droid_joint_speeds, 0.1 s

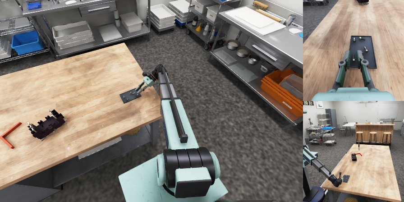R joints 23 71 150 150 53 -105 58, 686 -78 54, -11 88 -46, 99 12 0, 17. Torso joints 680. Base. Camera 20 138 899, 52 -25 -82, -44 -90 0

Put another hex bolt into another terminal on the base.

[0.02, -0.04, 0.004, 0.004, 0.05, -0.01, 0.02, 0.82, 0.000, 0.000, 0.000, 0.00]
